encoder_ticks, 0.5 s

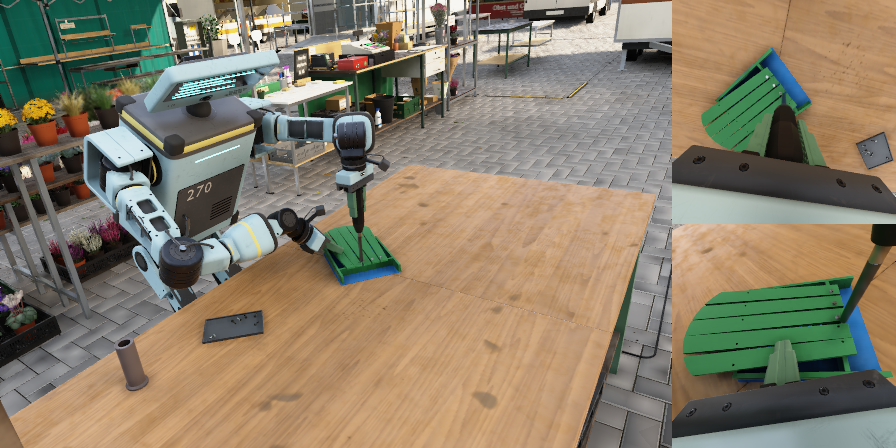R joints 88 17 -87 103 -147 46 36, 479 124 807, 38 67 -64, 87 -49 1, 0. L joints 115 22 -76 81 -96 102 58, 572 108 958, 0 0 -100, 0 -100 0, 33. Torso joints 387. Base. Camera 1285 -902 1484, -56 72 -41, 81 58 -9
3049,2238,1052,3221,374,2575,2459,0,3353,2296,1187,2970,959,3211,2712,33,387,0,0,2048

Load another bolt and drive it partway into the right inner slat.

3049,2237,1050,3217,377,2576,2458,0,3344,2301,1184,2969,954,3203,2706,0,387,0,0,2048
